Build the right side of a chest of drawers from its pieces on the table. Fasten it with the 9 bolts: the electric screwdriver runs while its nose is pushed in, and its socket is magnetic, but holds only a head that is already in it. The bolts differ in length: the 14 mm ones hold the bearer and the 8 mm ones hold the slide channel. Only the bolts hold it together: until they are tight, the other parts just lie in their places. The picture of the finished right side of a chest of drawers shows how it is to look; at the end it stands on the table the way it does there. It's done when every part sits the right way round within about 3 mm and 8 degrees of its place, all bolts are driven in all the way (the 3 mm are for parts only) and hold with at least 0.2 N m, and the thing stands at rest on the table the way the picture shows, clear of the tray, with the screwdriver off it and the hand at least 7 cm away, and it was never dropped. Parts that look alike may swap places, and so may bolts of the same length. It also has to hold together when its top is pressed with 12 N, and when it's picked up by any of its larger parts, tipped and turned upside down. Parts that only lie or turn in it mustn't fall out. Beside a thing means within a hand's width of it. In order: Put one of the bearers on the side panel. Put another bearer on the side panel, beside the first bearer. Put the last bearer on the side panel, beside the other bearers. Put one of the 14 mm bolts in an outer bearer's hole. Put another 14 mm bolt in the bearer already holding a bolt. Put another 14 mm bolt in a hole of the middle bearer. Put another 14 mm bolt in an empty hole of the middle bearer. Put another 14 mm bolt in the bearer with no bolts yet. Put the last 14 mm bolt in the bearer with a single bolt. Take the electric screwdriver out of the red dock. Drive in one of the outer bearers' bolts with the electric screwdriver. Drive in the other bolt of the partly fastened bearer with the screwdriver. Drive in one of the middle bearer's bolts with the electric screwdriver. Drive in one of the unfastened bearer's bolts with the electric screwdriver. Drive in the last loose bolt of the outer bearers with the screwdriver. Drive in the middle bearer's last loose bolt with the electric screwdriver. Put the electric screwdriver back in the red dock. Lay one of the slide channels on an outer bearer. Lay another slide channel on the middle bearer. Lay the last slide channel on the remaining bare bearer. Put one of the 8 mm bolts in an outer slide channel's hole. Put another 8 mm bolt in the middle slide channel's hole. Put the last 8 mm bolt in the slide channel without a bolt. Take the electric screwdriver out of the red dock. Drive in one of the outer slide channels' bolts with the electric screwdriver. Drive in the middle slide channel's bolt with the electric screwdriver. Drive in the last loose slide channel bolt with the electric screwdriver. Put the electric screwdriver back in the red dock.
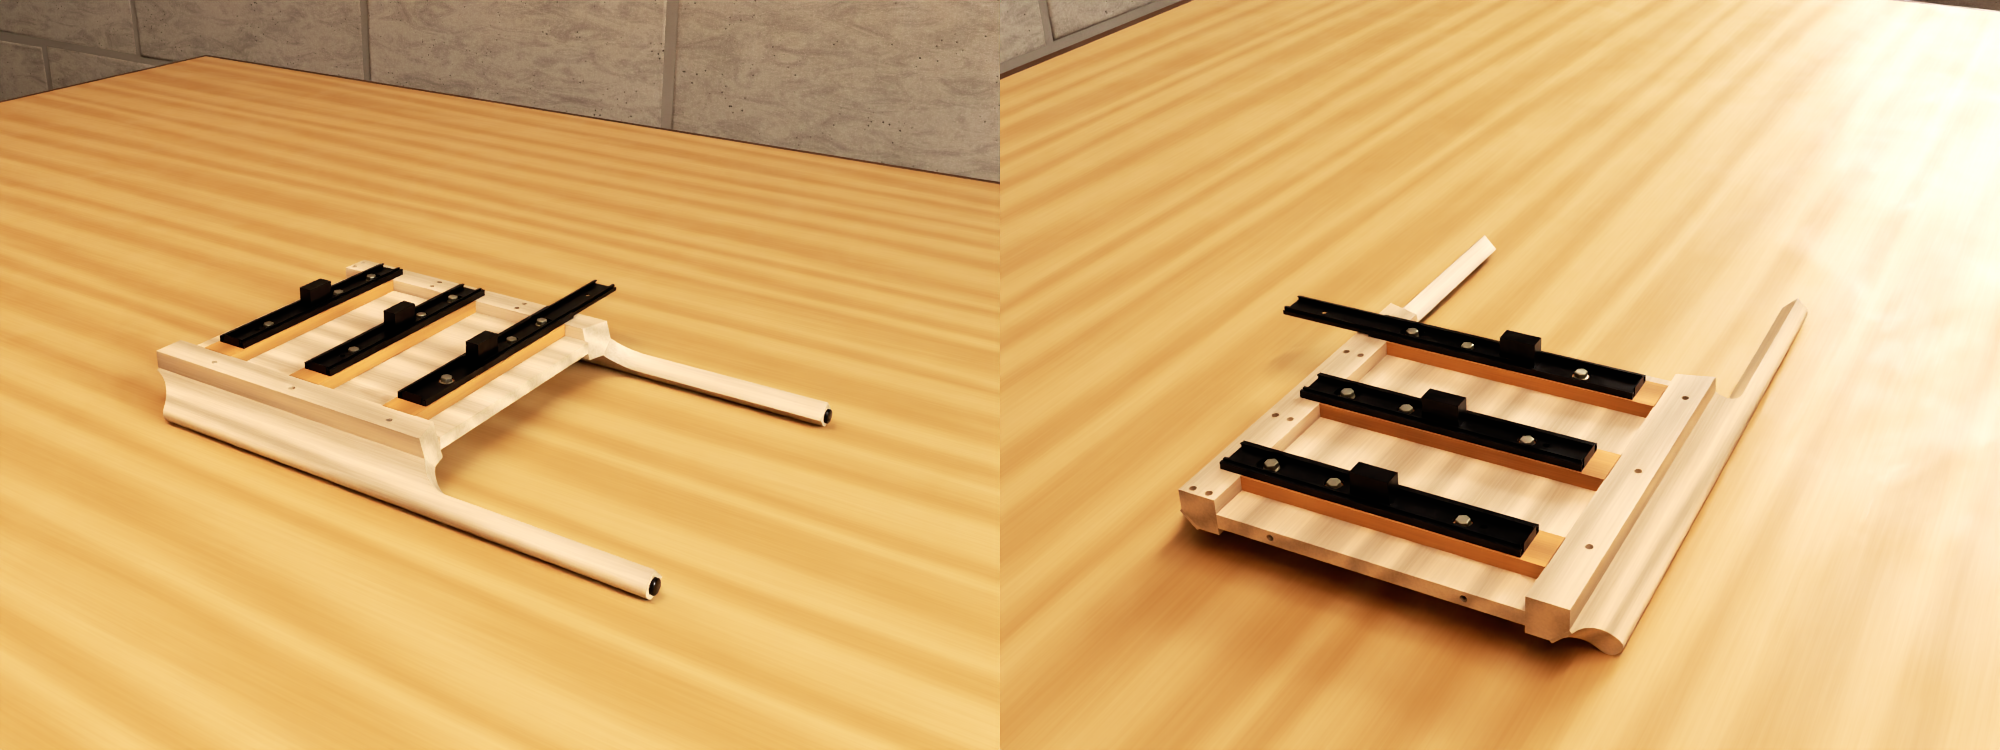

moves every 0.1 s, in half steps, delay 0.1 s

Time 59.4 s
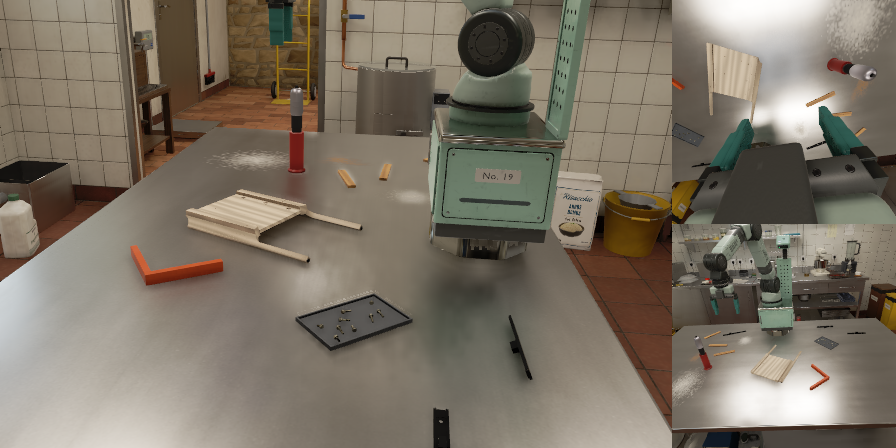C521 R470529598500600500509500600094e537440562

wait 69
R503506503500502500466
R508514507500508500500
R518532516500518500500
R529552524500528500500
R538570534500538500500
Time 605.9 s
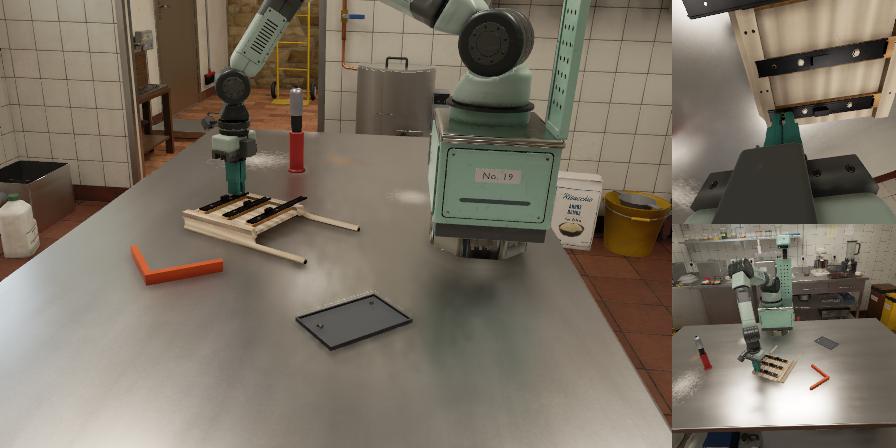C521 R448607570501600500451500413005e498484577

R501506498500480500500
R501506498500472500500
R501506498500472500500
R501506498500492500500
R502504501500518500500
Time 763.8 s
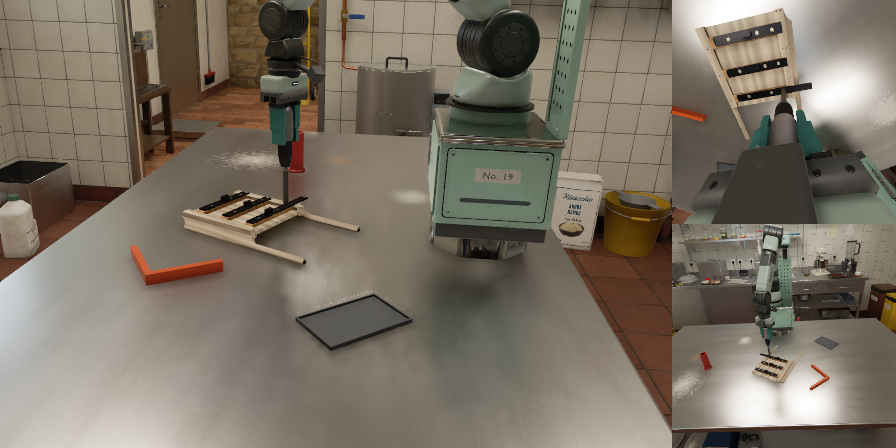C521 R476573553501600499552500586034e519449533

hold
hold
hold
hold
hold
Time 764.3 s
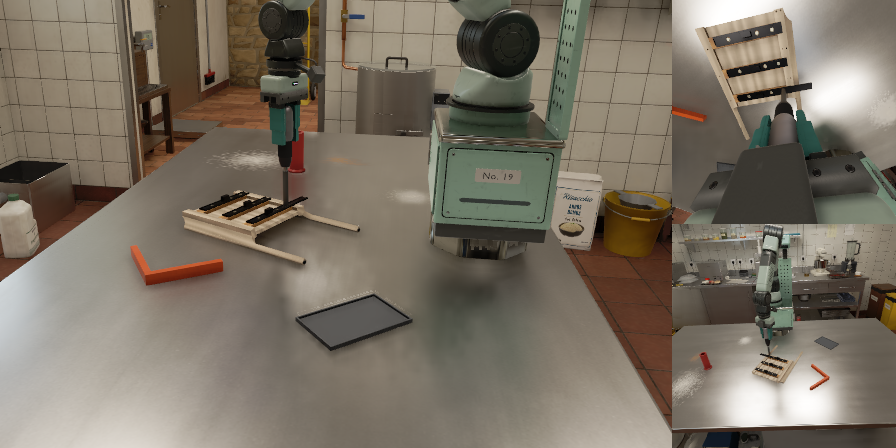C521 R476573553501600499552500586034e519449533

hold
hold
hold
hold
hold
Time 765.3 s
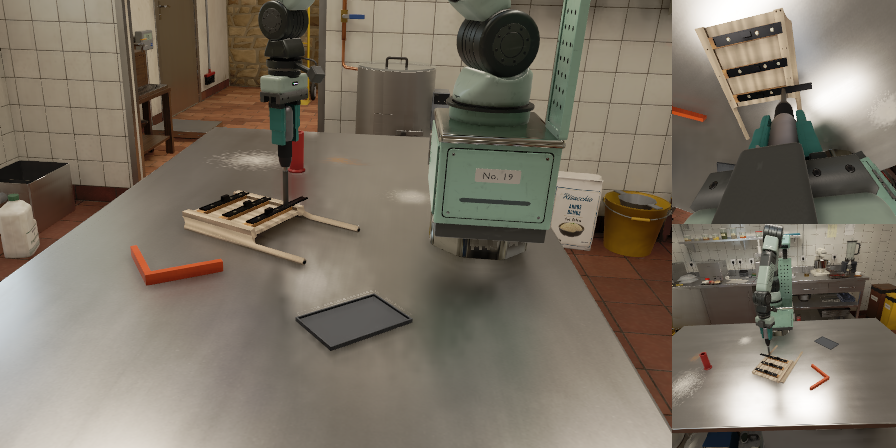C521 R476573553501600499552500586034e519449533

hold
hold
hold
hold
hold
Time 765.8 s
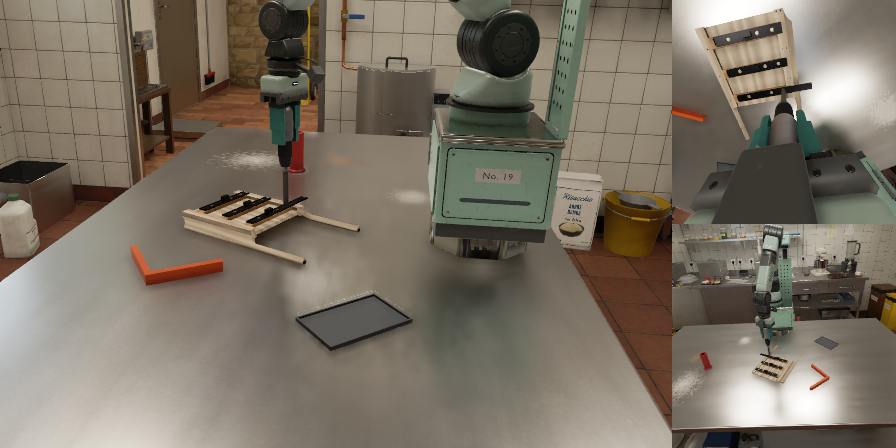C521 R476573553501600499552500586034e519449533

hold
hold
hold
hold
hold
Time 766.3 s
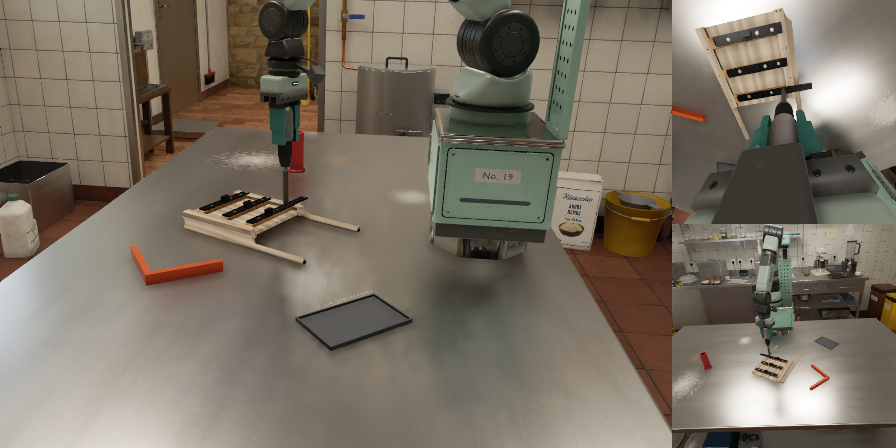C521 R476573553501600499552500586034e519449533

hold
hold
hold
hold
hold
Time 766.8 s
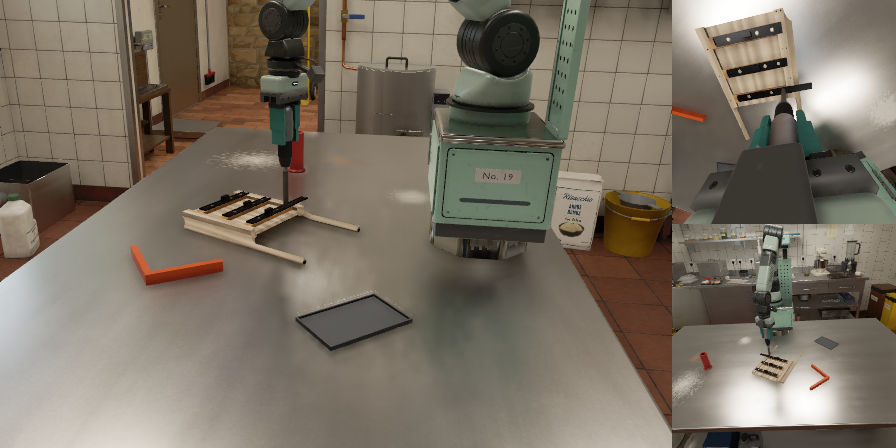C521 R476573553501600499552500586034e519449533

hold
hold
hold
R503508499
R503498499
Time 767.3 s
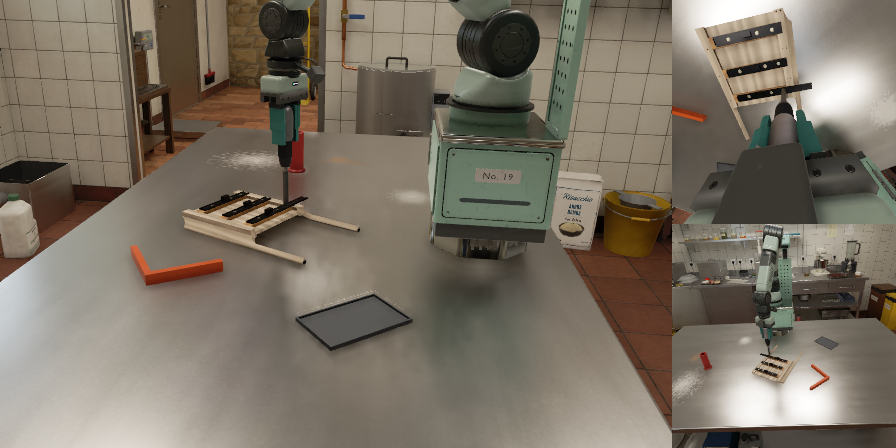C521 R476573553501600499552500586034e519449533

R498494493506500496500
R490498481514500491500
R485502473520500487500
R483504472521500485500
R483506472520500487500
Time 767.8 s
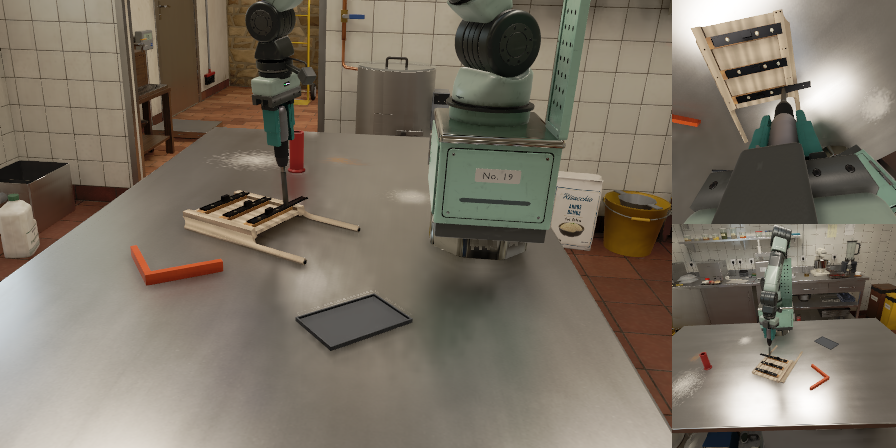C521 R475573550506599509551489585034e518451523

R483506472522500487500
R483508472522498487500
R484510474522498487500
R482512474522500487500
R484514474522500487500
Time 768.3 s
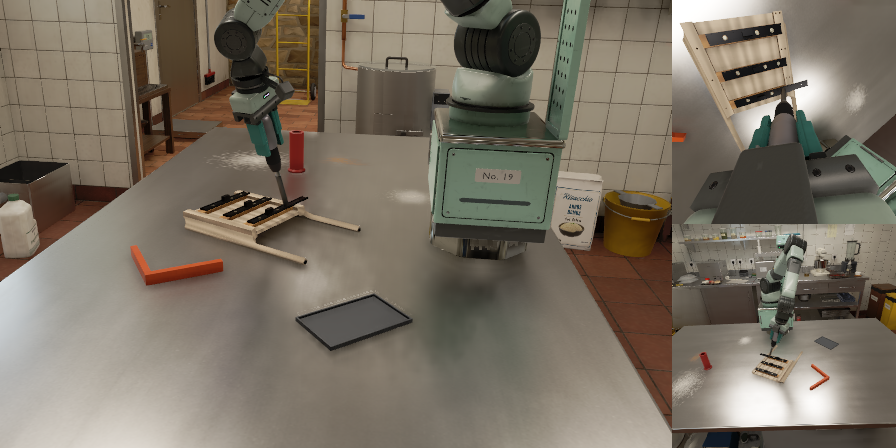C521 R470575542520593531548463580034e514462505

R484514474520500488500
R487512480517500490500
R489504485511500494500
R493492491
R493480506
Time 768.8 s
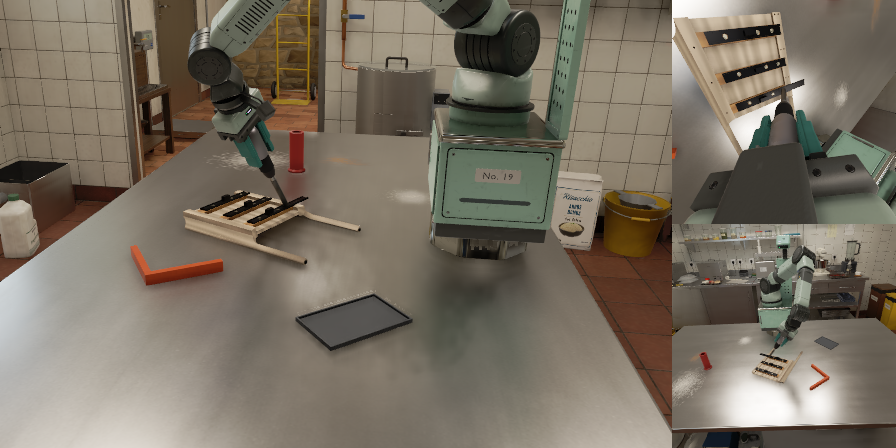C521 R467577537529584545544446572034e511475495

R493472523495502502500
R490466548491504501500
R487460572488506502500
R484456590488508504500
R483456599487508506500
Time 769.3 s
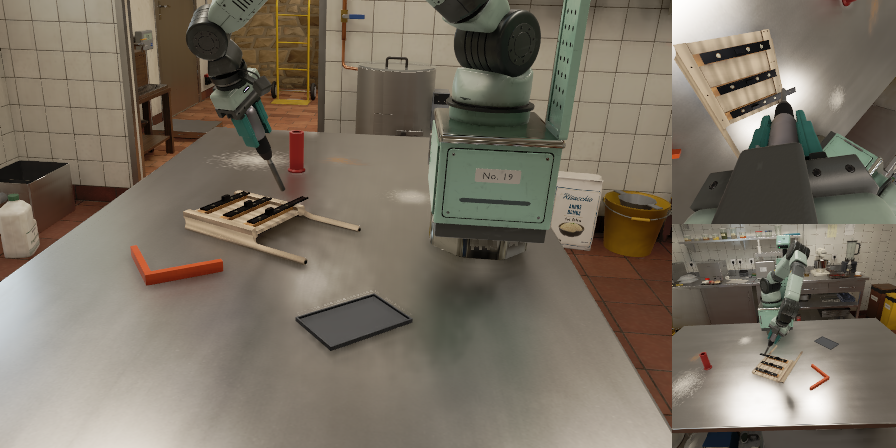C521 R464569548529588538547452575034e510470503

R486460600487508506500e487476572
R492466598487508506500
R496466604487508506500
R498464604486508507500
R501464606488508508500
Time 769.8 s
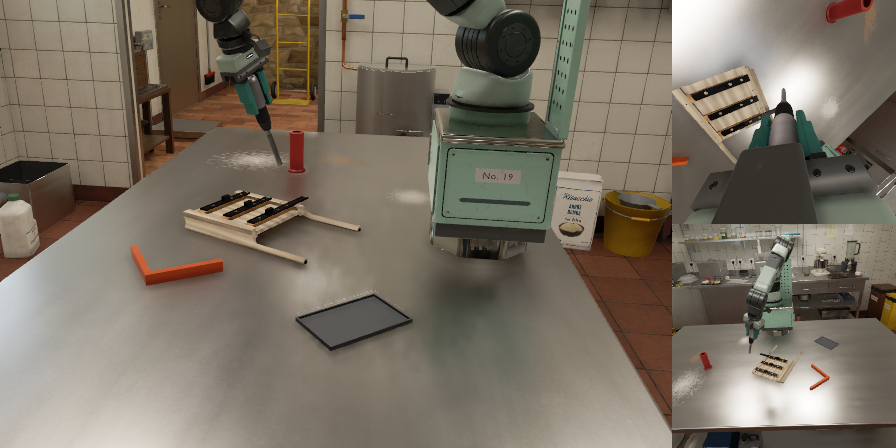C521 R461559575526593524555465576034e506463523

R508466606490508509500
R510472605489506511500
R512478606489506511500
R514480607489508511500
R516482612491508512500e501508578
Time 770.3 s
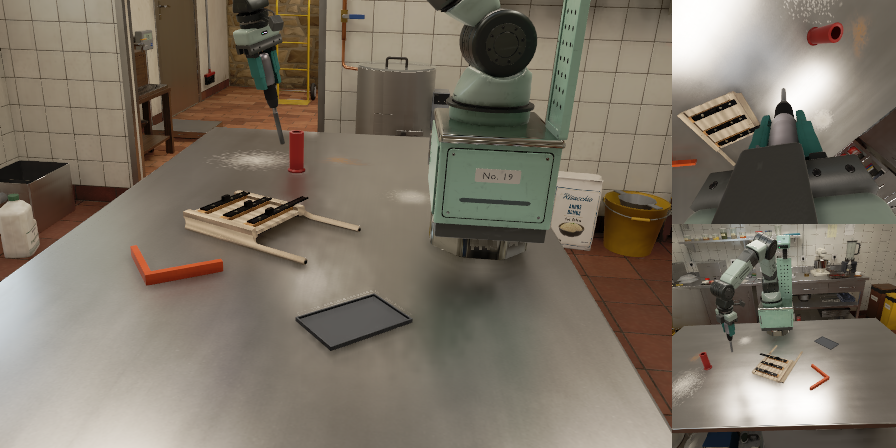C521 R463552603519597512562478575034e507459544

R519482609491508512500
R525484606493508512500
R527486601493506512500
R529488602493506512500
R531494602495508513500
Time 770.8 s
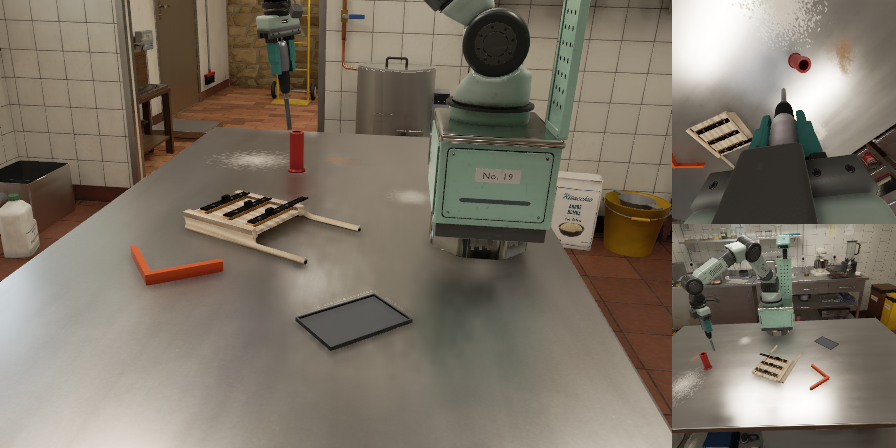C521 R469548631509600503569491572034e509461565

R531506596497508514500
R526526570496504511500
R513548533498502506500
R505564510
R502570501
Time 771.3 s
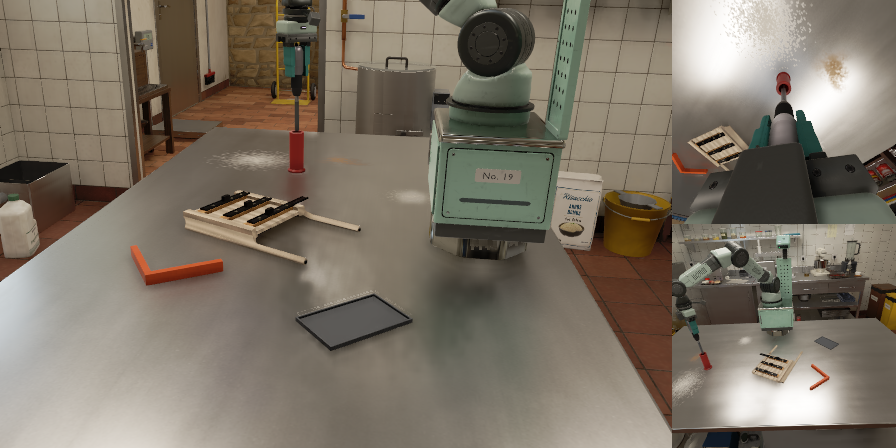C521 R475555648501600499573500569034e513467582

R502572501e479534509
R500572500
R499564502
R497544501
R498524499
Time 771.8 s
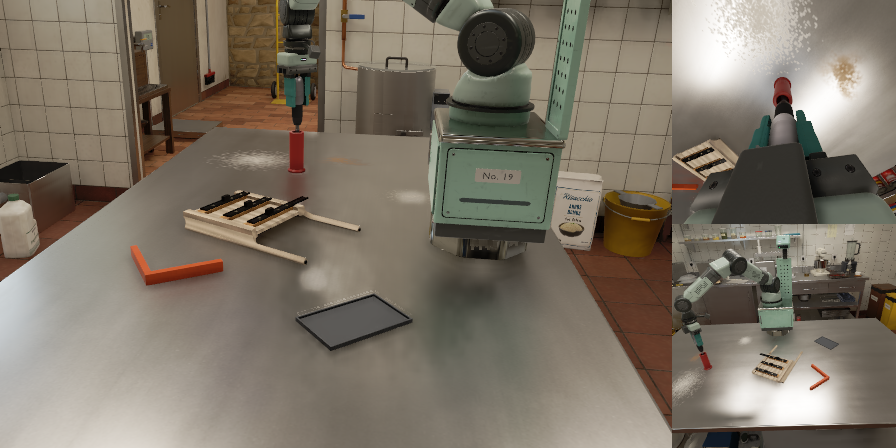C521 R475572649501600500573500569034e508475585

hold
R500500500
hold
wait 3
R498502499
R498508499
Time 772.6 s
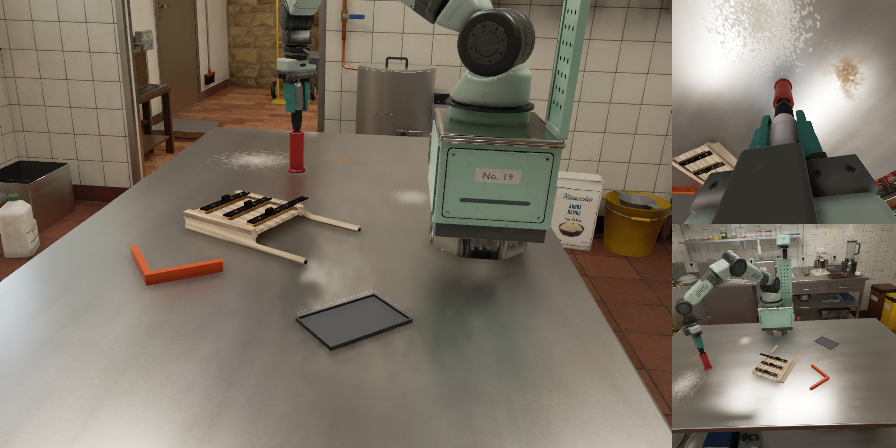C521 R475576648501600500573500569034e507477585

R499510497
R500508500
R500508500
R500510500
R501510498
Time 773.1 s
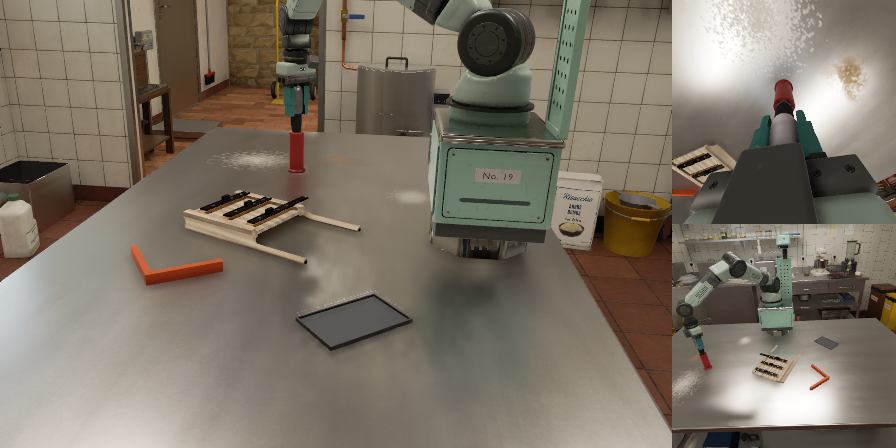C521 R475578648501600500573500569034e507478586

R501508498
R498508499
R500498500
hold
hold
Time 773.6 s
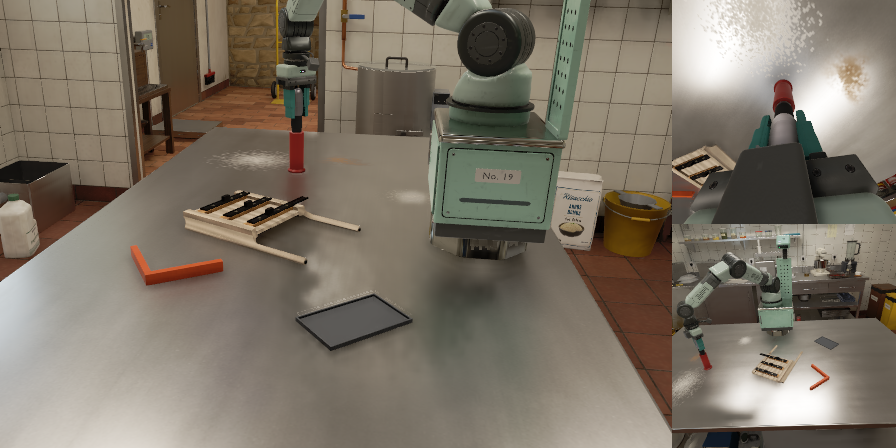C521 R475579648501600500573500569034e506479586

hold
hold
hold
hold
R498500499500500500522
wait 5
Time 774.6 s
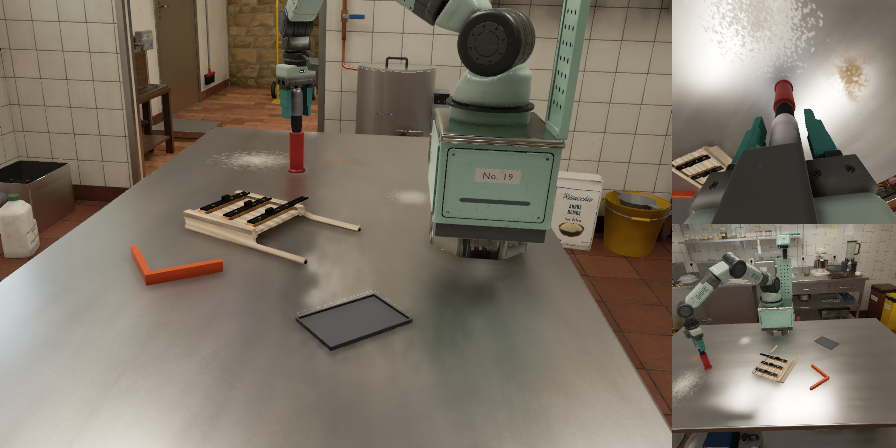C521 R475579648501600500573500569056e506479586

R500498500
R500488500
R500476500
R500458500
R500446500
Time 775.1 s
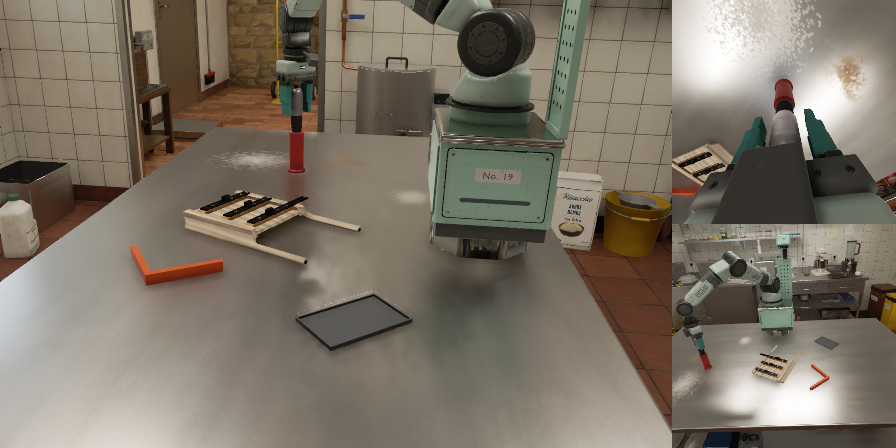C521 R475576648501600500573500569056e507477586

R502440501
R502440501
R500438500
R498442499
R500454500
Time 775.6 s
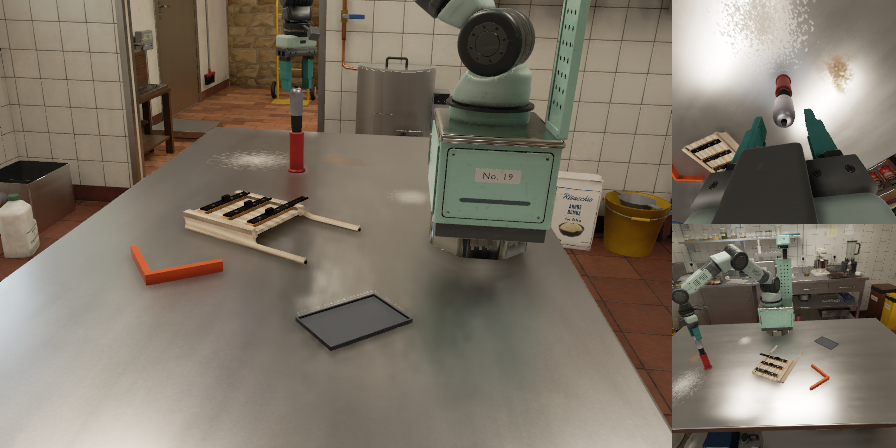C521 R475560648500600500573500569056e510470583

R500470500
R500486500
R500496500
hold
hold
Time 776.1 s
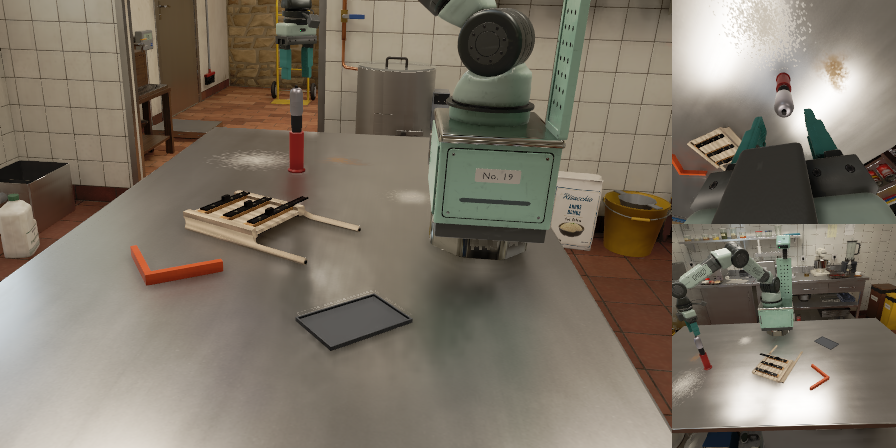C521 R475555648501600500573500569056e512467582

hold
hold
hold
hold
hold
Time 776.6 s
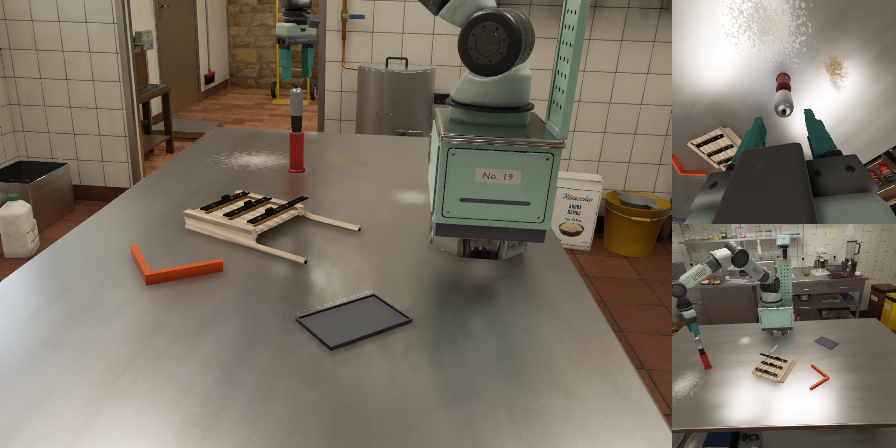C521 R475555648501600500573500569056e512467582

hold
hold
hold
hold
hold
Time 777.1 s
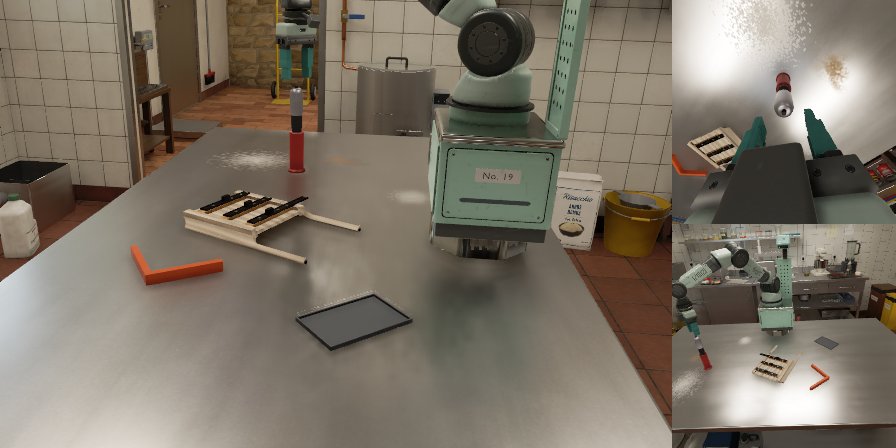C521 R475555648501600500573500569056e512467582

done
